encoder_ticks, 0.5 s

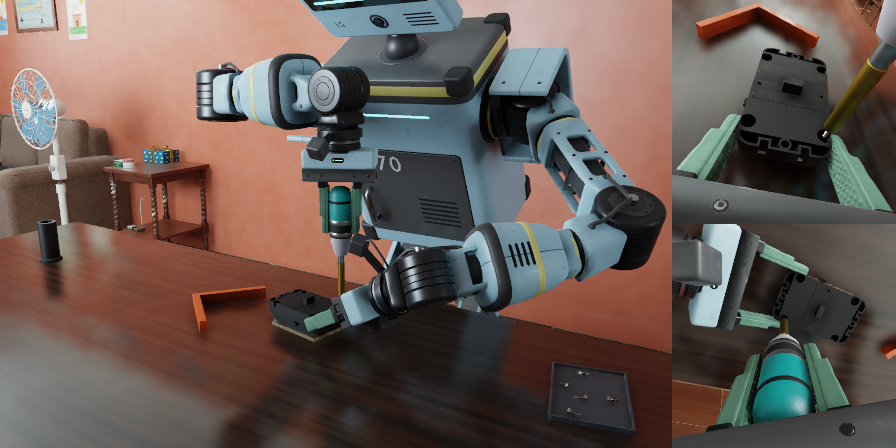R joints 126 0 -88 84 -84 93 59, 462 79 174, -2 0 -100, 43 -90 -1, 35. L joints 84 43 -72 91 -58 55 -77, 493 83 32, -14 -85 -50, -99 16 0, 75. Torso joints 362. Base. Camera 1237 604 414, -80 -55 -25, -57 82 -1
3476,2049,1050,3001,1090,3104,2714,35,3009,2536,1229,3084,1393,2678,1172,75,362,0,0,2048

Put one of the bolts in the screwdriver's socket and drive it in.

3468,2049,1043,3006,1083,3095,2717,0,3009,2537,1229,3084,1393,2678,1172,65,362,0,0,2048
